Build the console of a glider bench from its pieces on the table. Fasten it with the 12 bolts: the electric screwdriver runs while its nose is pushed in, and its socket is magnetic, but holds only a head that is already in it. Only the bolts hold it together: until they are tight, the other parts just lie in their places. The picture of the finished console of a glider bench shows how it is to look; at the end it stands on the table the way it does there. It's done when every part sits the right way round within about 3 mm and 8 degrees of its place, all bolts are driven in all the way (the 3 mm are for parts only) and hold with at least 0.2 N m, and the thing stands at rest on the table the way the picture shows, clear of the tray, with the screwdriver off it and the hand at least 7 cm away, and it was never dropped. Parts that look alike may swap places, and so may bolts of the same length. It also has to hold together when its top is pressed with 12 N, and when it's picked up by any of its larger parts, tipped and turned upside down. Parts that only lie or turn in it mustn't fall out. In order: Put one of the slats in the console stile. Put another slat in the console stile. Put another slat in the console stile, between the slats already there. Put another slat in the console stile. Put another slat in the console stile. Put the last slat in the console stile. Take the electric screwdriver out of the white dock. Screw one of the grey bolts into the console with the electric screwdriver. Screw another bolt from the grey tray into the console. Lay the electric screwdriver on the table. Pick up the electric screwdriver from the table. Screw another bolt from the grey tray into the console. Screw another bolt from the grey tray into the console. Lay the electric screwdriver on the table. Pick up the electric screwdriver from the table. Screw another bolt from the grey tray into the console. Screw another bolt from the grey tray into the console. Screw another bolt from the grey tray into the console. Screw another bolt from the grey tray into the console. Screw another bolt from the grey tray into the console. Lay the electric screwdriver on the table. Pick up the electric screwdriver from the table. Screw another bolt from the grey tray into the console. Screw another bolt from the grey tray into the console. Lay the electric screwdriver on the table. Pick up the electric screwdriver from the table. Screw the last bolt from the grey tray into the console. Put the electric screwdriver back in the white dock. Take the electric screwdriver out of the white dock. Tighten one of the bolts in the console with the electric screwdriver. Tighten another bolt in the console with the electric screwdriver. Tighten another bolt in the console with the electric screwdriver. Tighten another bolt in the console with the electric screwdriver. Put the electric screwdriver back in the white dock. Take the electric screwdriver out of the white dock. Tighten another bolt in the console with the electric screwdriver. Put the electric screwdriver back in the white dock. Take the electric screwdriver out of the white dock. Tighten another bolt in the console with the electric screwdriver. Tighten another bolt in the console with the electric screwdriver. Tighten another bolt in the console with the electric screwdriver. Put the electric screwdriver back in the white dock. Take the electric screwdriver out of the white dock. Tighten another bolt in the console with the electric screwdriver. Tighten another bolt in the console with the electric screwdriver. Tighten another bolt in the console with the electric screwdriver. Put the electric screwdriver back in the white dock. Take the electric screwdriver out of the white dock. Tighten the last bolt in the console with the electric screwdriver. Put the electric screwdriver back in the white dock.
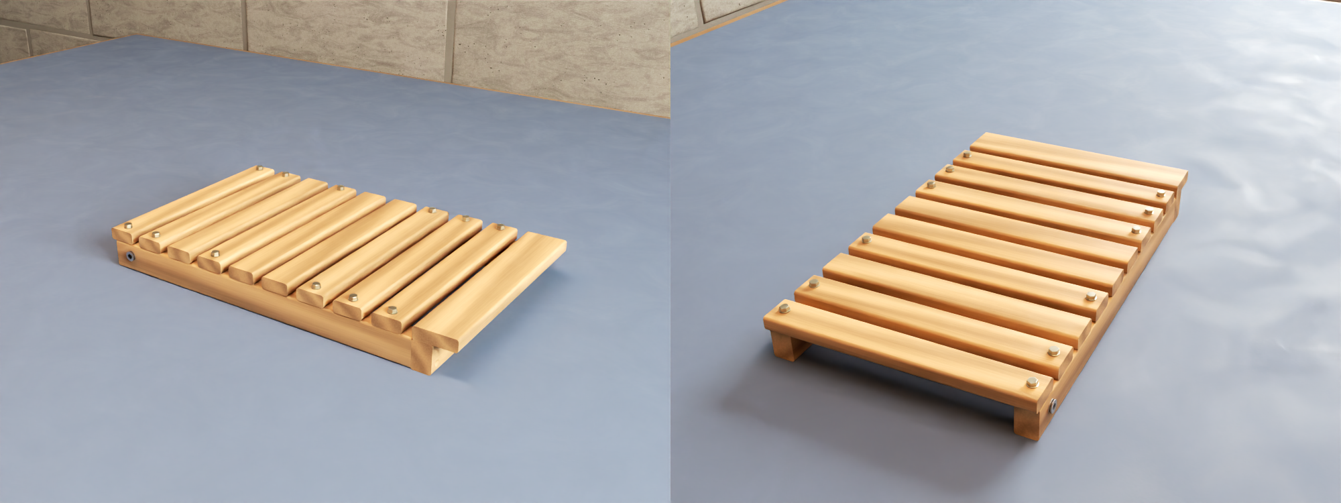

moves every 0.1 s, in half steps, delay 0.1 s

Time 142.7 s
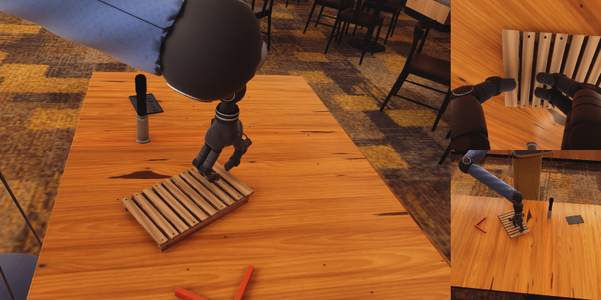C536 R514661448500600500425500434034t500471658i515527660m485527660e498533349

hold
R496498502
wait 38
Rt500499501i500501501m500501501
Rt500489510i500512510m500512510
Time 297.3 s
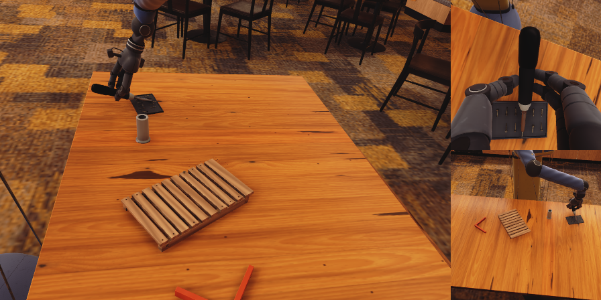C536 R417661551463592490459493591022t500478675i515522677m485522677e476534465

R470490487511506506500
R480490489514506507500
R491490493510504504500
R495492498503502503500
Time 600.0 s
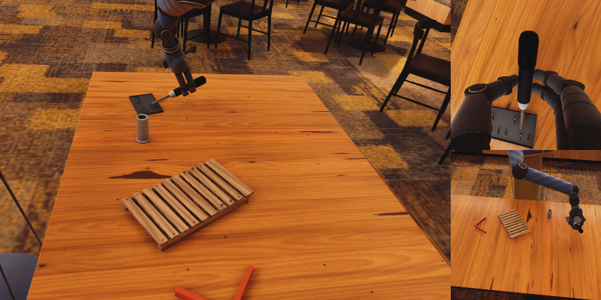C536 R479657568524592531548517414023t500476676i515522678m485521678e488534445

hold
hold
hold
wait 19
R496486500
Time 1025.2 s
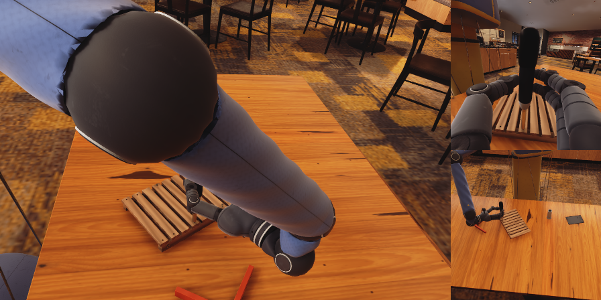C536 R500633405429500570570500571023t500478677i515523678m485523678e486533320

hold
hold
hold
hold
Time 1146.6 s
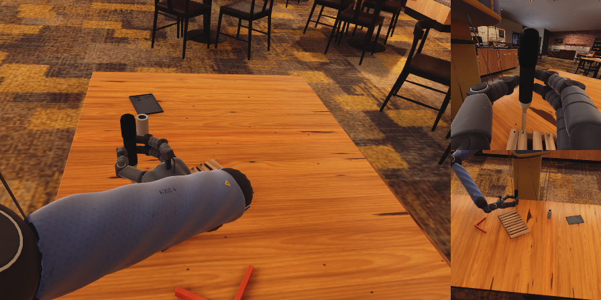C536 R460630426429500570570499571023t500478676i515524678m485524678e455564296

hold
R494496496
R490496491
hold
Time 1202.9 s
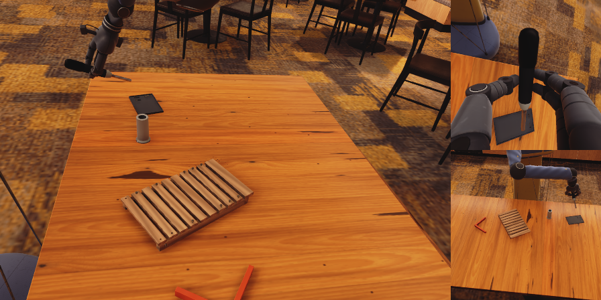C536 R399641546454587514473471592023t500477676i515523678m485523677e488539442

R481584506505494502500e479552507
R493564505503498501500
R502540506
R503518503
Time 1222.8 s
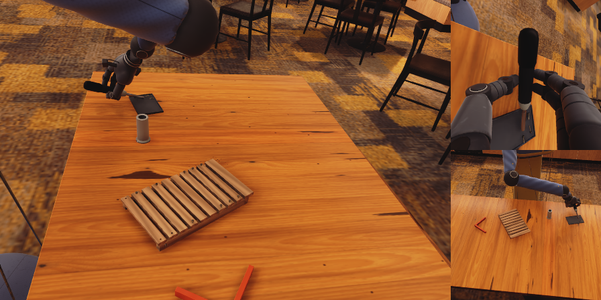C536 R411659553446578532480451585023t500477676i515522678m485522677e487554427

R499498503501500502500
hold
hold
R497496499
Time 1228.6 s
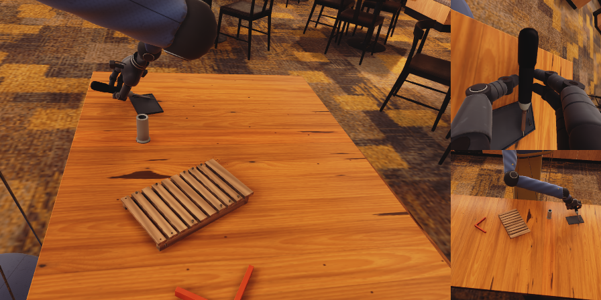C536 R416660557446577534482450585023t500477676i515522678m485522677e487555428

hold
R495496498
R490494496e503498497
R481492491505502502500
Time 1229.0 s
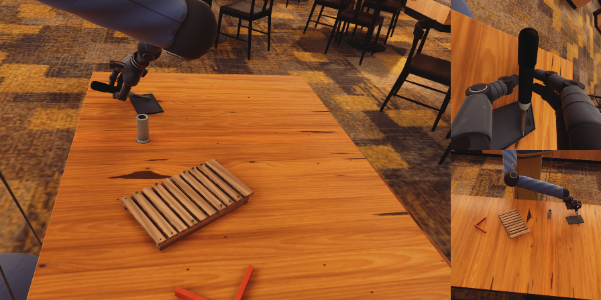C536 R416660557446577534482450585023t500477676i515522678m485522677e487556428

R472492486510504504500
R471492484513506505500
R478490490513506505500
R490494496509504505500
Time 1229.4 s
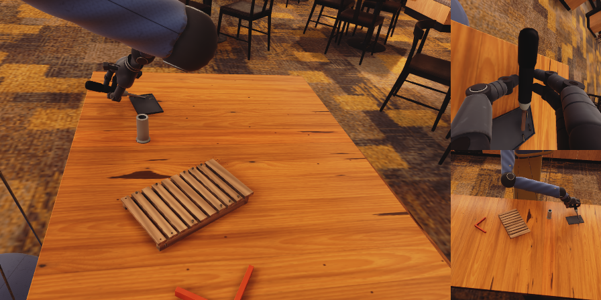C536 R411659554445572542486443581023t500477676i515522678m485522677e487561418

R496496500
hold
hold
hold
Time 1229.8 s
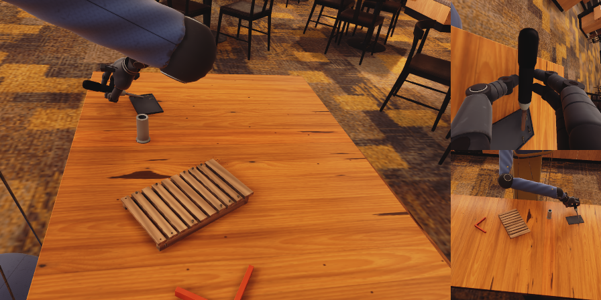C536 R410659554444570544488441580023t500477676i515522678m485522677e487562417

hold
hold
R498496501
hold
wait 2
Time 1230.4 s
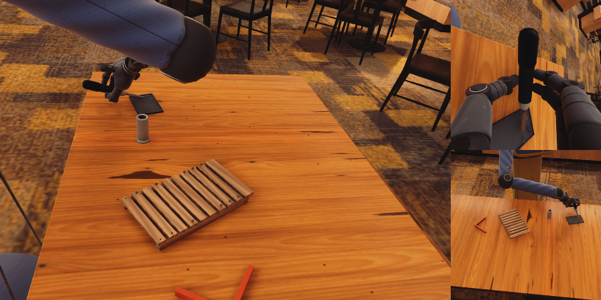C536 R410659554444570544488441580023t500477676i515522678m485522677e487562417

Rm500484495
hold
hold
hold
hold
hold
hold
hold
Rm500484494
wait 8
R506494499500498500500
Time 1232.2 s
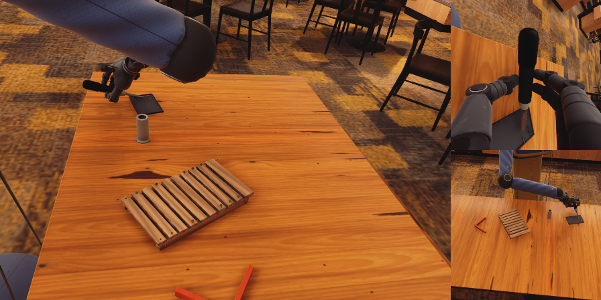C536 R410659554444570544488441580023t500477676i515522678m485522678e487562417

R521492498500492500500e508478509
R526496500500492500500
R522504506
R511508506
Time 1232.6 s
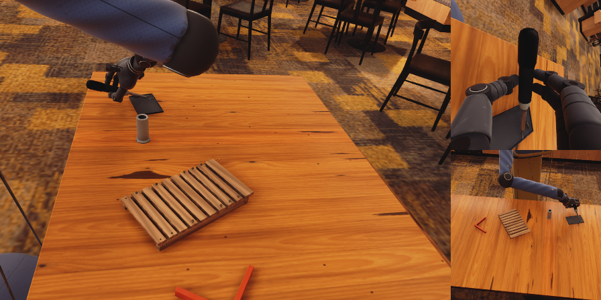C536 R414658554443570542485441579023t500477676i515522678m485522678e488559418

R504502505
hold
hold
hold
hold
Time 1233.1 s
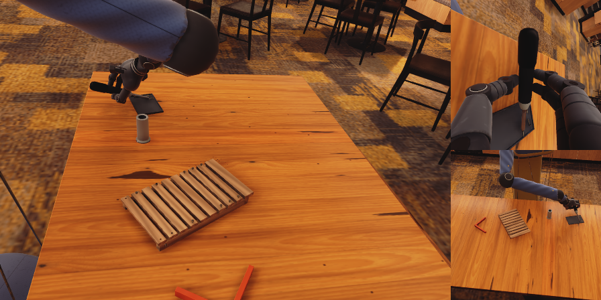C536 R416660554442570542485441579023t500477676i515522678m485522678e488559419

hold
R501498502
R502498504
R502500504
R501502502
hold
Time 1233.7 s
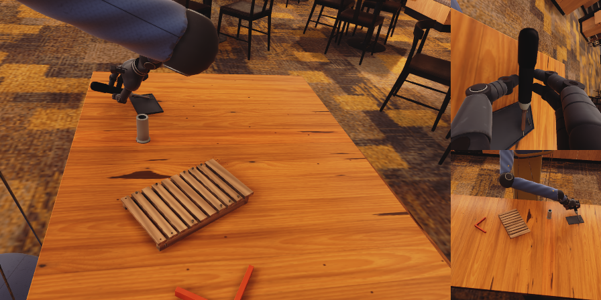C536 R417660555442570542485441579023t500477676i515522678m485522678e488559419

hold
R496496502
R497496503
hold
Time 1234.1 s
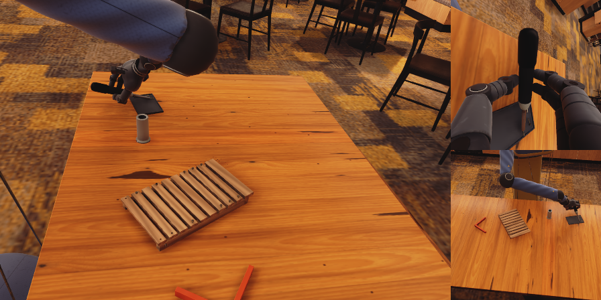C536 R417661555442570542485441579023t500477676i515522678m485522678e488560420

hold
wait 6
R500498500
R501498502
hold
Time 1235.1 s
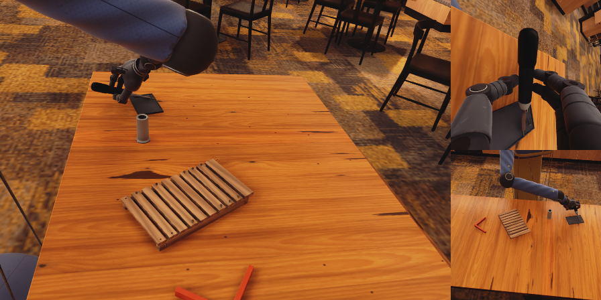C536 R417661555442570542485441579023t500477676i515522678m485522678e488560420

hold
hold
hold
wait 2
R497496499
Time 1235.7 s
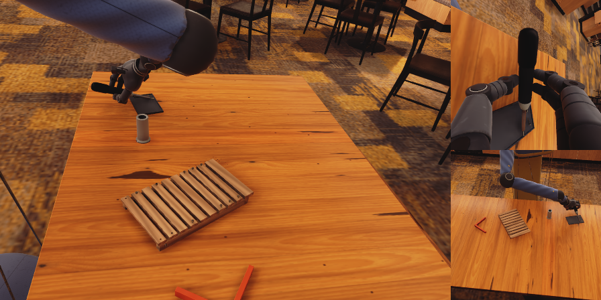C536 R417661555442570542485441579023t500477676i515522678m485522678e488560420

R492494497
R483492492503500501500
R474490485508502503500
R474490485511506506500
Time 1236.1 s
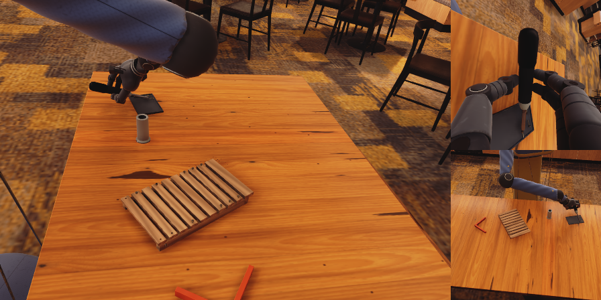C536 R415660554442569543486439578023t500477676i515522678m485522678e488560419

R479492487512506508500
R486494493509504507500e498518470
R495496498
hold
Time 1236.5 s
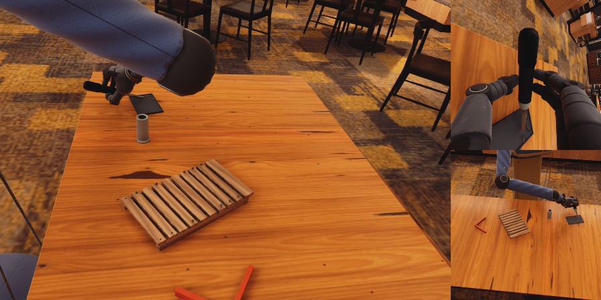C536 R411659552441563550491433574023t500477676i515522678m485522678e487565410

R496496502
hold
hold
hold
hold
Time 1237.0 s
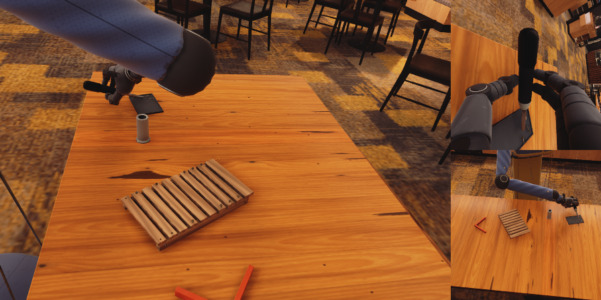C536 R411659552441563550491433574023t500477676i515522678m485522678e487565410

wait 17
R505496502
R516496506501500497500
R521500508
R519506509
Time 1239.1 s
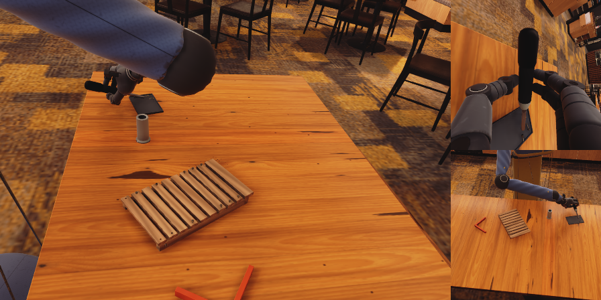C536 R413659553441563550491433574023t500477676i515522678m485522678e487565410

R512504508
R502500504
hold
hold
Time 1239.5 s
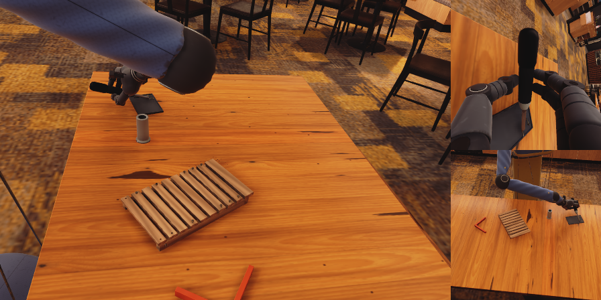C536 R416660554441563550491433574023t500477676i515522678m485522678e487565411

hold
hold
R500496500
R503496503
R503498503
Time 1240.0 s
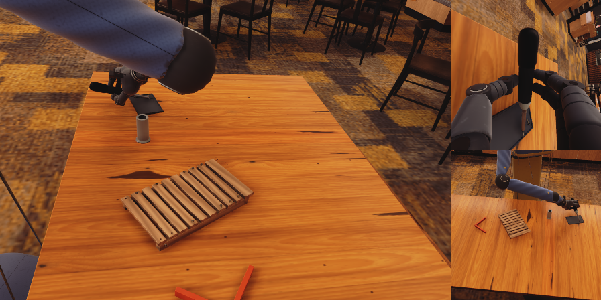C536 R416660554441563550491433574023t500477676i515522678m485522678e487565411

R501502502
R501504502
R499500503
hold
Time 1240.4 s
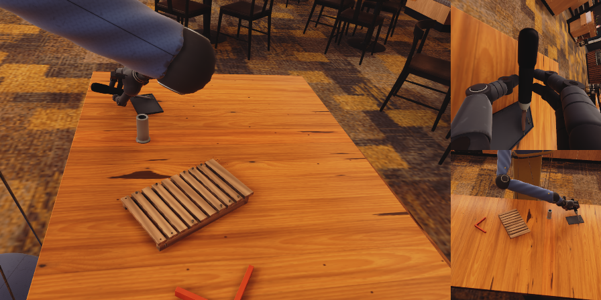C536 R417661555441563550491433574023t500477676i515522678m485522678e487565411

hold
R498498501
R499498503
hold
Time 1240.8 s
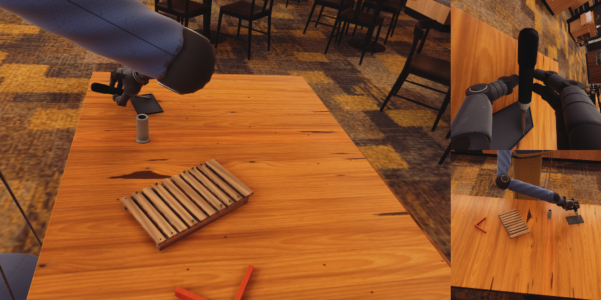C536 R417661555441563550491433574023t500477676i515522678m485522678e487565412

hold
hold
hold
hold
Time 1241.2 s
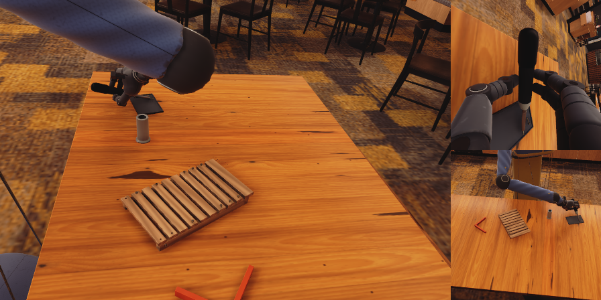C536 R417661555441563550491433574023t500477676i515522678m485522678e487565412

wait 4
R501496502
hold
hold
hold
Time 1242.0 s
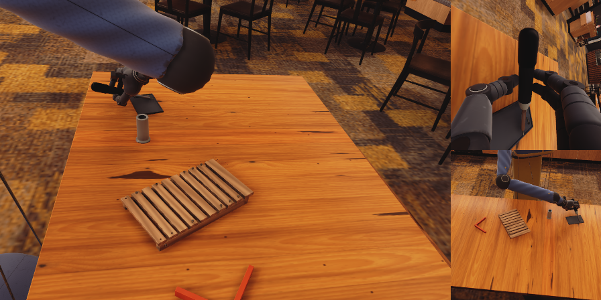C536 R417661555441563550491433574023t500477676i515522678m485522678e487565412

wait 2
R498498501
R495496498
R489494494497500499500
R484492494489494494500
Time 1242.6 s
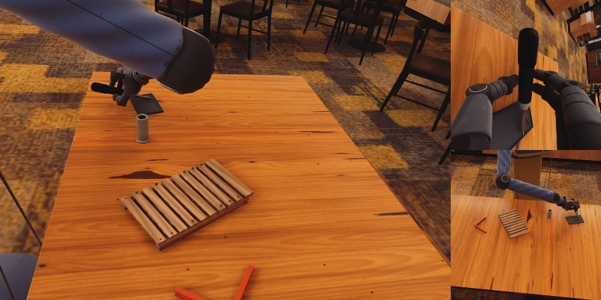C536 R417661555441563550491433574023t500477676i515522678m485522678e487565412

R481490497480490489500e509454561
R485490500477488486500
R484490498474488485500
R486490497474488485500
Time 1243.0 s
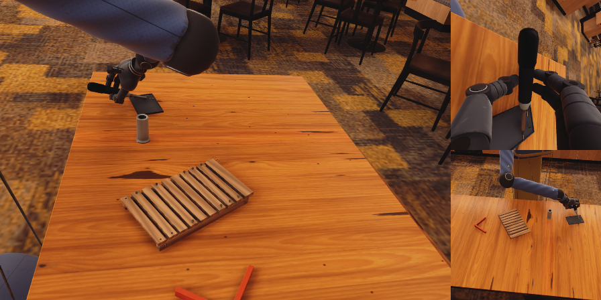C536 R414660553444574537481445581023t500477676i515522678m485522678e488555425

R487490499474486485500
R488490498474486485500
R489490500474488485500
R492492501474488485500
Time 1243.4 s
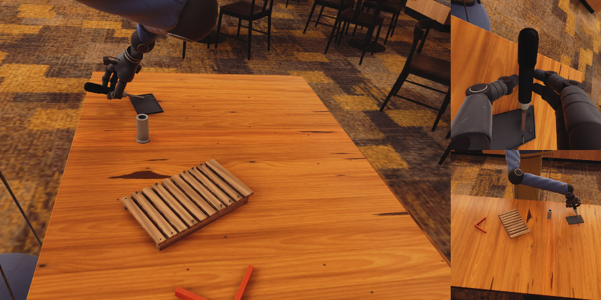C536 R412659553449584520470461587023t500477676i515522678m485522678e486548439

R494492502475488487500e466452593
R495492504485492491500
hold
R499496498497500499500
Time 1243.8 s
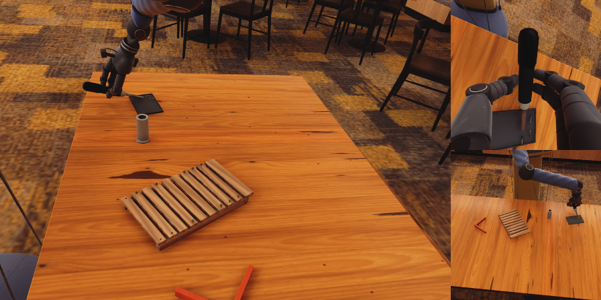C536 R411659553456590502460478589023t500477676i515522678m485522678e481539455

hold
hold
hold
hold
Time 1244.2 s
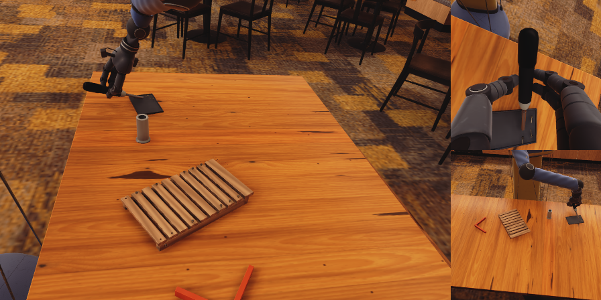C536 R411658552456590502460479589023t500477676i515522678m485522678e480539455

hold
hold
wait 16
R499496503
R505494513502506499500
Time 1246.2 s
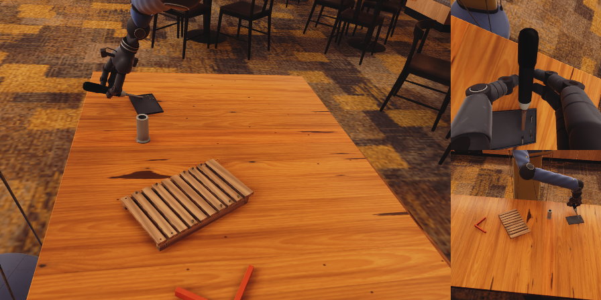C536 R411658553456590502460479589023t500477676i515522678m485522678e480539456

R512494523502512499500
R517500519
R516508513
R509506507
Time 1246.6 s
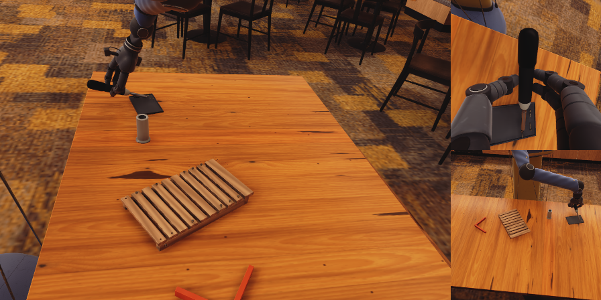C536 R414659556456590505465478591023t500477676i515522678m485522678e480540455

hold
hold
hold
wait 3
R501498502
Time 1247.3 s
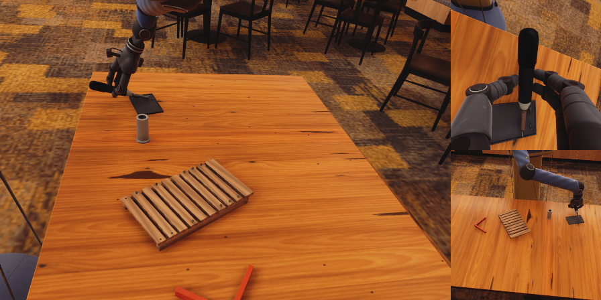C536 R415660557456590505465478591023t500477676i515522678m485522678e480540456

R503498503
R501500502
R501502502
hold
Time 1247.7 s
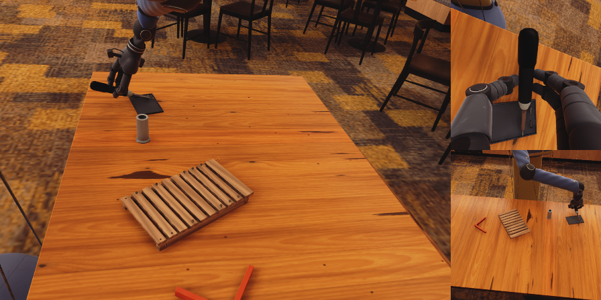C536 R416660557456590505465478591023t500477676i515522678m485522678e479541456

hold
R498496501
hold
hold
hold
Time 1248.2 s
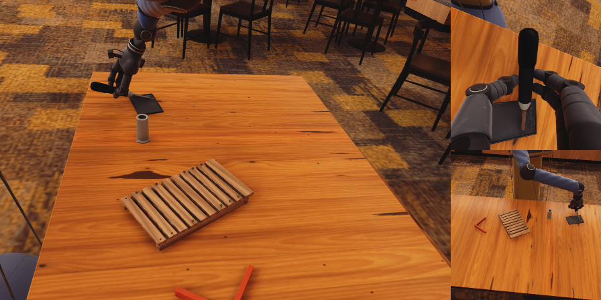C536 R416660557456590505465478591023t500477676i515522678m485522678e479541456

hold
hold
hold
R501496502
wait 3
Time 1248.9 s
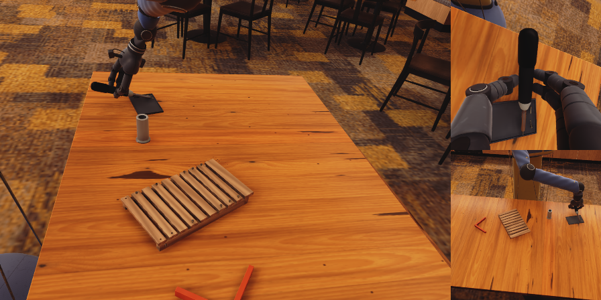C536 R416660557456590505465478591023t500477676i515522678m485522678e479540456

hold
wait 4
R501496502
hold
hold
